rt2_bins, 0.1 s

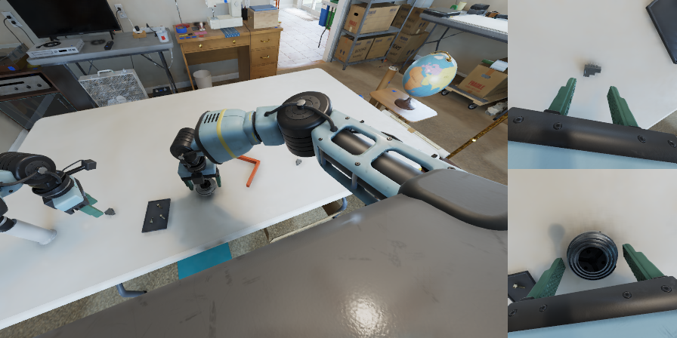R 537 31 43, 1 -1 -100, -21 -98 0, 91. L 559 379 67, 0 0 -100, -90 -43 0, 50. Base. Head -20 53. Camera 168 -25 577, 56 -21 -80, -34 -94 0

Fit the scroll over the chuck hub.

0 127 128 135 128 128 128 23 128 128 128 128 128 128 139 128 128 128 128 128
